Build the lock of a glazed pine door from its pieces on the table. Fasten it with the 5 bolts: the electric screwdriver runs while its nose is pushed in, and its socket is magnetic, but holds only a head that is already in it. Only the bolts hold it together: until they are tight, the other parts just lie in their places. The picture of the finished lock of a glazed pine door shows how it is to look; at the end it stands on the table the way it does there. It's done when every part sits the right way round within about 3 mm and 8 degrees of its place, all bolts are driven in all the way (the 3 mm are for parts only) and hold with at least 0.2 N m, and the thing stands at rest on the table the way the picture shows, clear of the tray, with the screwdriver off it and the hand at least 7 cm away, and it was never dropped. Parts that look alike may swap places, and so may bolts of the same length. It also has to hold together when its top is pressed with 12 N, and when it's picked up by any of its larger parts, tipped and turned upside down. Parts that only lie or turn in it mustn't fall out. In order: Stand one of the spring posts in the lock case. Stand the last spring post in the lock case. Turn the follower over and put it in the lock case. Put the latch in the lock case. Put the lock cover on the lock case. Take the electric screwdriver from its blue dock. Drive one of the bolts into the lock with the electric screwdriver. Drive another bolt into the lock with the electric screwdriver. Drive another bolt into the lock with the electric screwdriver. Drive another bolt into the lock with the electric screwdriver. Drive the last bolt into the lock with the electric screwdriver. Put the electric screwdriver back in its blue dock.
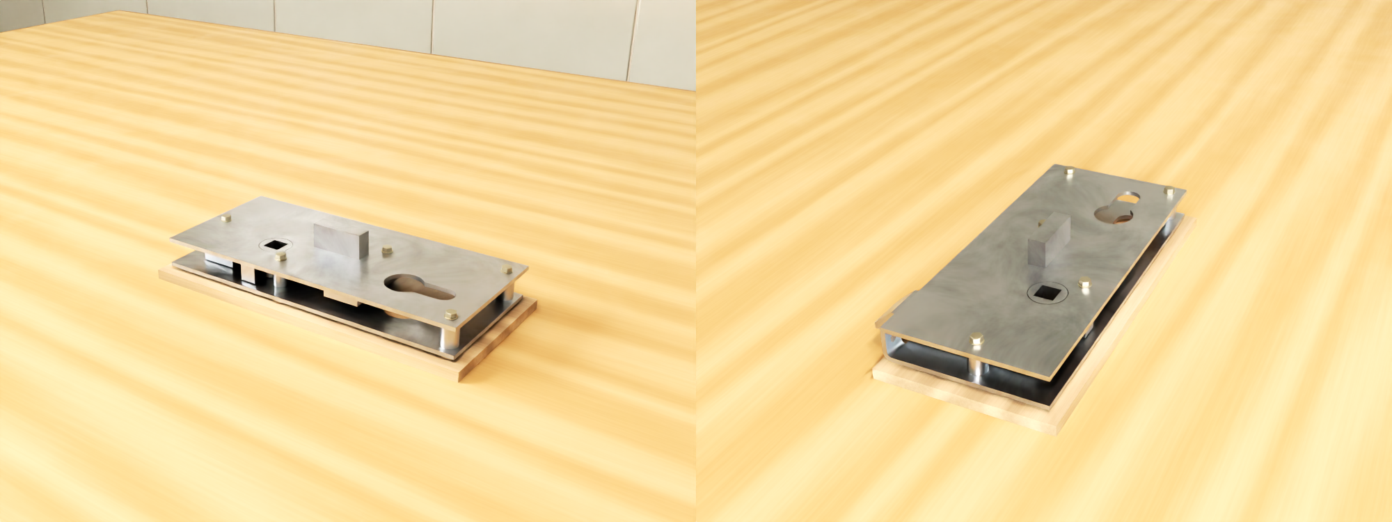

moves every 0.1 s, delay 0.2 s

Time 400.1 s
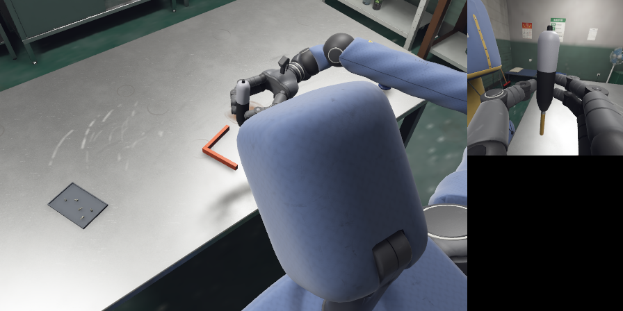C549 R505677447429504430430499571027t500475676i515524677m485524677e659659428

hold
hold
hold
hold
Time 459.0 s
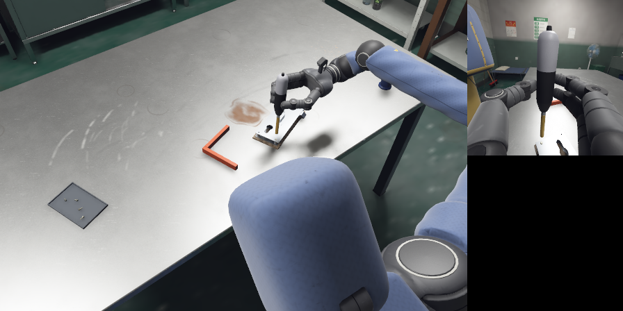C549 R534697480418502443443501582026t500476676i515524677m485524677e665670422

hold
hold
hold
hold
hold
hold
hold
hold
hold
hold
hold
hold
hold
hold
hold
hold
hold
hold
hold
hold
hold
hold
hold
hold
hold
hold
hold
hold
hold
hold
hold
hold
hold
hold
hold
hold
hold
hold
hold
hold
Ri500477491
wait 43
R495499496502499500500t500527489
R487500491505497501500
R477502486508495501500
R470504481511493501500t500528488
R465504478514492502500
R461505476516491502500e475480522
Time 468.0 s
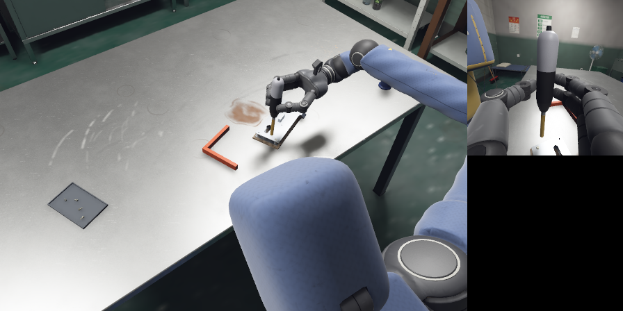C549 R529699477420505440440495580026t500475676i515523677m485524677e662669425

R458507475516490502500
R458507475516490502500
R458507474516489502500
R457505474515488502500
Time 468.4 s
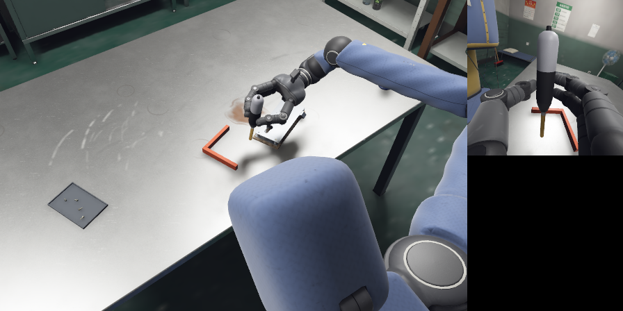C549 R513702468428516433431476568026t500475676i515523677m485524677e651662433

R457506474515488503500e459480523
R458507475515488503500
R458507474514487503500
R456508473514486503500e453481520
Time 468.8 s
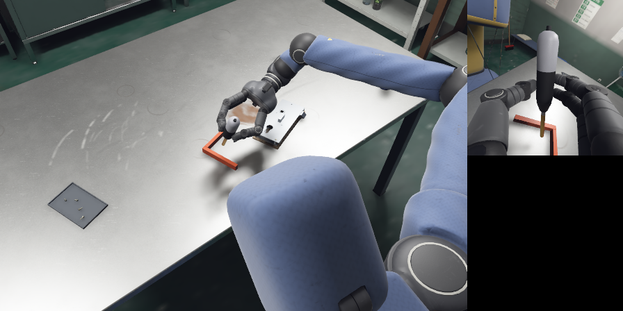C549 R495707457439529426422459548026t500475676i515523677m485524677e636655443

R457506474513486504500
R458506473512486504500
R457506474512486504500e445478514
R457507474511485504500
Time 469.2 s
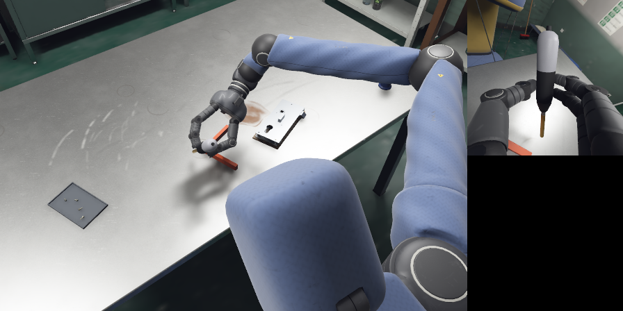C549 R477711445453541422418448522026t500475676i515523677m485524677e616648451

R457507474511485504500
R458508473511485504500
R458508474510484504500e435477503
R458507474509484504500
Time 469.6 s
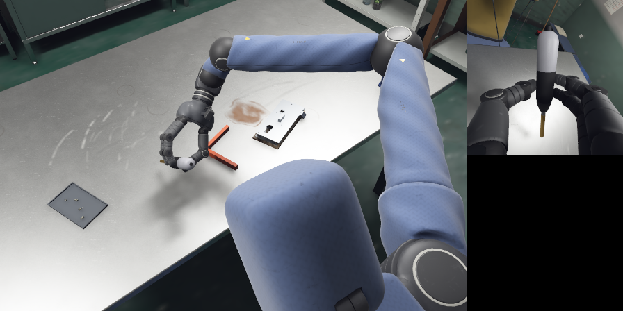C549 R459715434468551420420441495026t500475676i515523677m485523677e591639456

R457507473508483504500
R459507474507484504500
R462506476507485504500e433479488
R466506478506486504500
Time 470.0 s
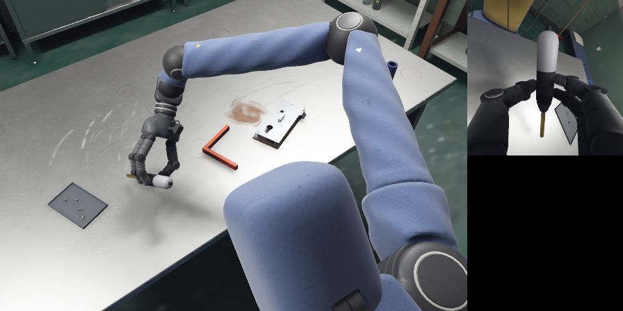C549 R441720423484560421428438468026t500475676i515523677m485523677e562629455

R470504480506487503500
R474505483505489502500
R480504488504493502500
R488508492502496502500
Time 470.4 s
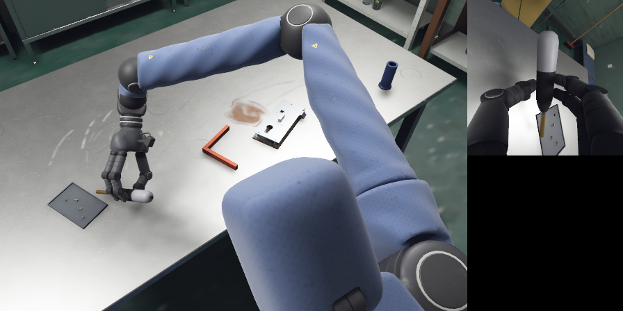C549 R426724414497566425441438448026t500475676i515523677m485523677e535621449

R495507496501498501500
R498504498
hold
R500498499
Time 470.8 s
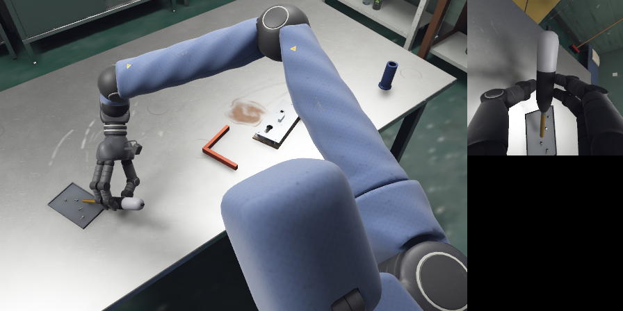C549 R420727411502568427447438442026t500475676i515523677m485523677e525620446

hold
hold
hold
hold
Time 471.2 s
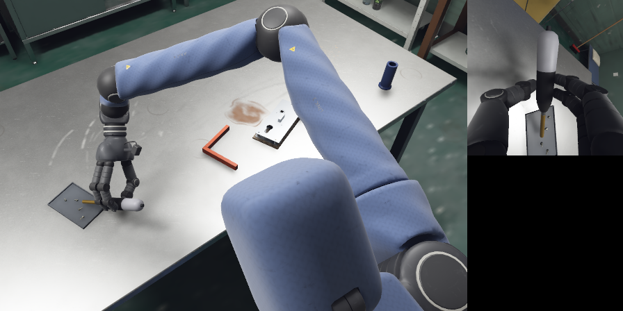C549 R420727410502568427447439441026t500475676i515523677m485523677e525620446

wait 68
R496500500
R493503502
R491504503
R491504504
R494501502
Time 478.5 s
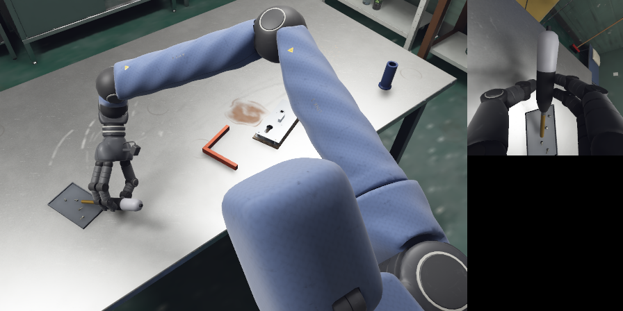C549 R419728411502568427447439442026t500475676i515523677m485523677e523621445

R497499500
Rm500478492
hold
hold
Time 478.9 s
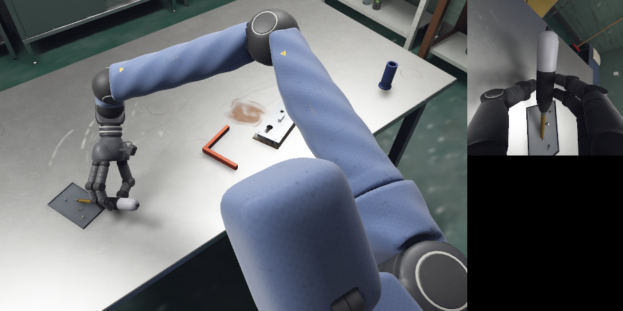C549 R416730413502568427447438442026t500475676i515523677m485523677e520622444

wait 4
R499498499
R497498500
R495498500
R494498500
R494499501
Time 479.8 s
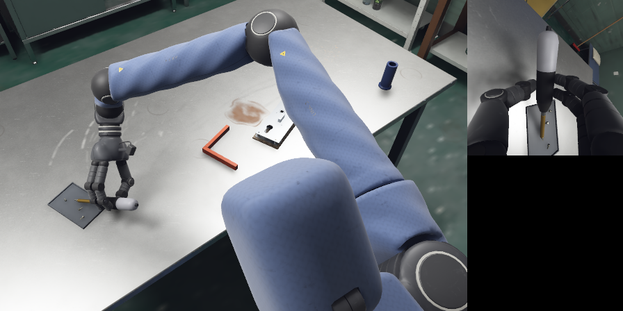C549 R415730413502568427447438442026t500475676i515523677m485523677e520622444

R492499502
R490498502
R488498503
R488498504
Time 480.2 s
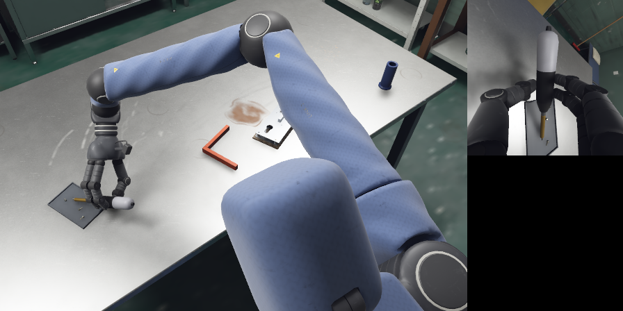C549 R412730414502568427447438442026t500475676i515523677m485523677e517622443

R487498504
R487498503
R488498503
R490499502
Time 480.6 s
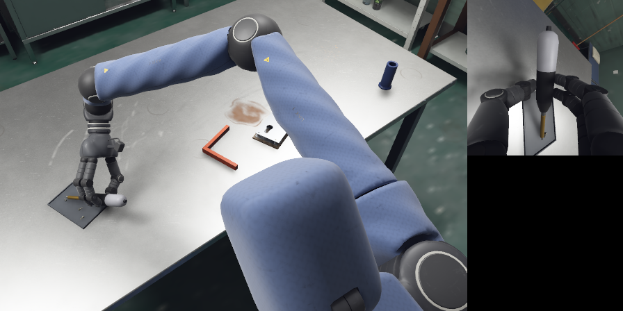C549 R407730416502568427447438442026t500475676i515523677m485523677e511622440

R493498502
R495498500
R497499500
R499500499
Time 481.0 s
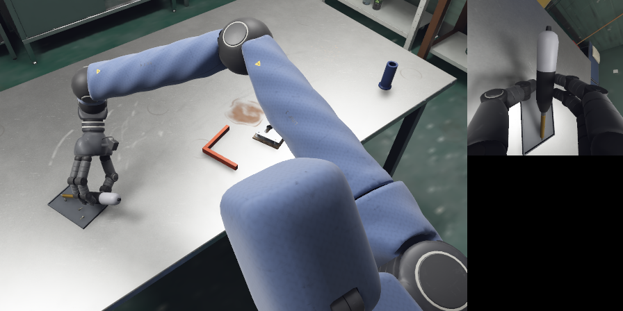C549 R403730417502568427447438442026t500475676i515523677m485523677e506623438

R499500499
R499498499503499499500
R499498499508496497500
R498497497513494495500
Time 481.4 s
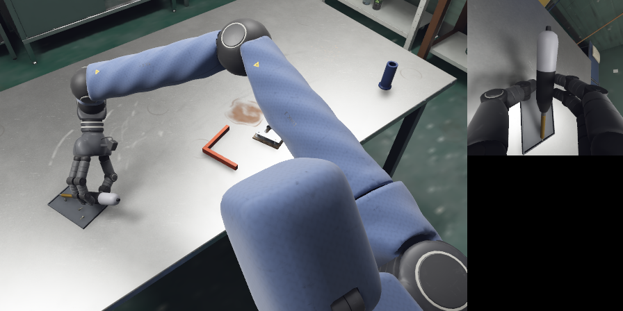C549 R403730417502568427447438442026t500475676i515523677m485523677e505623437

R498497496514493494500
R499498498509496496500
R500499500497502500500
R502500502488506504500
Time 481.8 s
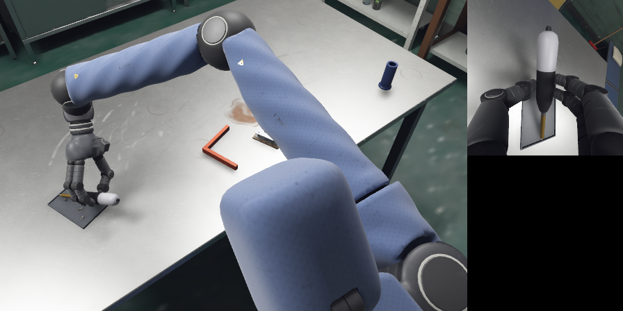C549 R402730417512579440449453428026t500475676i515523677m485523677e497613429

R503500502484507506500
R502499500484508506500
R501500500484508506500
R501500500484508506500
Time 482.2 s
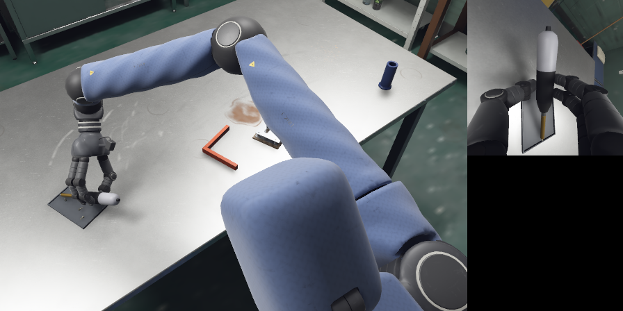C549 R403730417502569427447439441026t500475676i515523677m485523677e503621435

R501500500486507506500
R501499500489505504500
R502496499494503502500t500529487
R503494497
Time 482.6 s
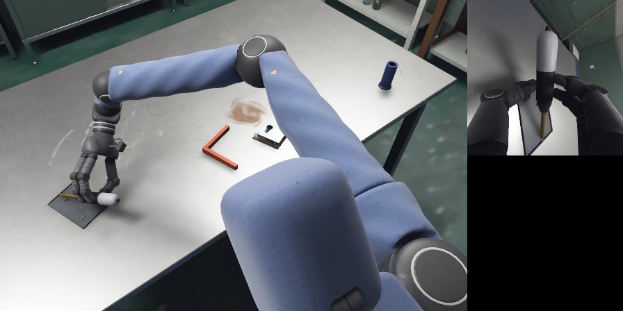C549 R403730417489552415448424461026t500475676i515523677m485523677e516638445

R508493495
R511494494
R511494495
R508495496
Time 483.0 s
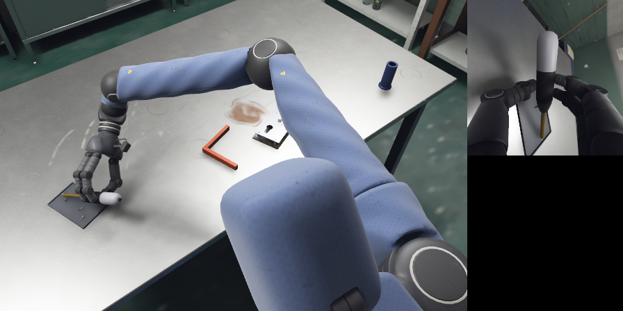C549 R405729416487549414448423464026t500475676i515523677m485523677e521642448

hold
hold
hold
R500498499
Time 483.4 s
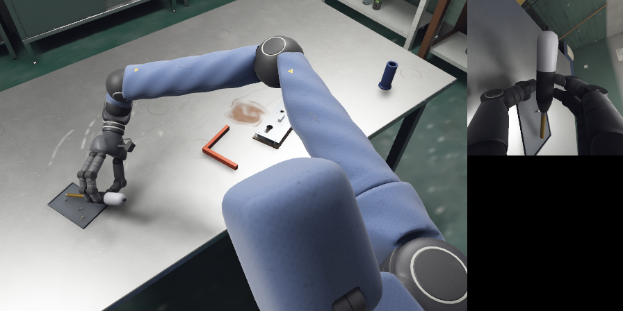C549 R408727415487549414448423464026t500475676i515523677m485523677e526642449

hold
hold
hold
hold
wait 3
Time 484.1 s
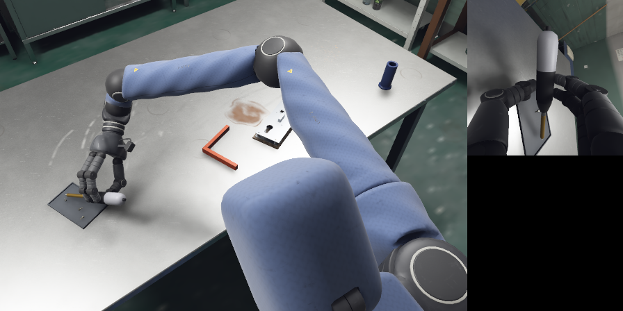C549 R408727416487549414448423464026t500475676i515523677m485523677e526642449

hold
hold
hold
hold
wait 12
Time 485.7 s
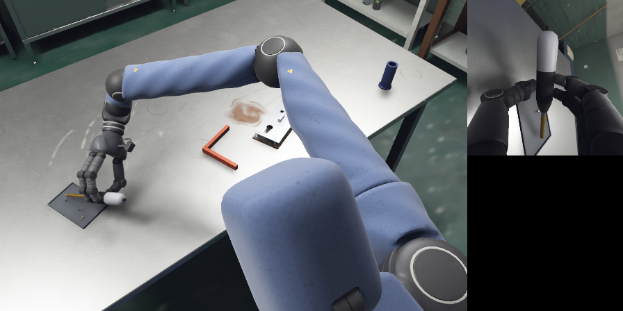C549 R408727416487549414448423464026t500475676i515523677m485523677e526641449

hold
hold
hold
hold
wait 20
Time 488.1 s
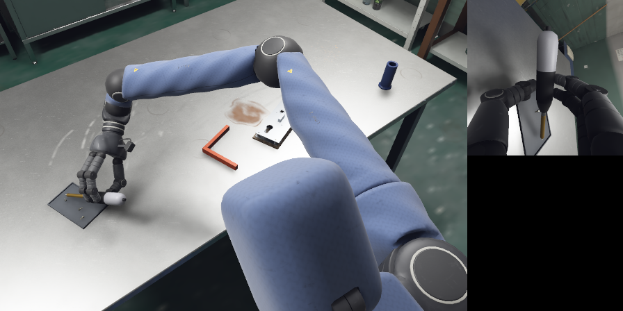C549 R408727416487549414448423464026t500475676i515523677m485523677e526641449

hold
hold
hold
hold
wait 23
